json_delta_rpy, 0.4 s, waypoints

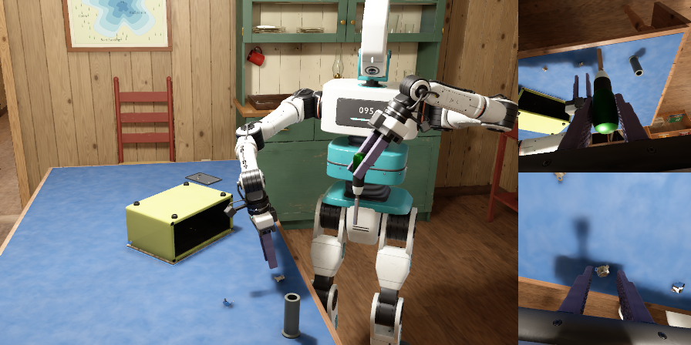R 581 -176 73, -11 19 -98, -82 -57 -2, 41. L 568 54 379, 28 -47 -84, 86 51 0, 38. Base. Camera 1901 283 829, -88 -33 -33, -36 93 1

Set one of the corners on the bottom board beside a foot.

{"right": {"position": {"x": -8.2, "y": 18.1, "z": -31.9}, "rotation": {"roll": 0.6, "pitch": -5.5, "yaw": 18.6}, "grip": 0.40}, "left": {"position": {"x": -0.3, "y": 0.1, "z": 1.0}, "grip": 0.00}}
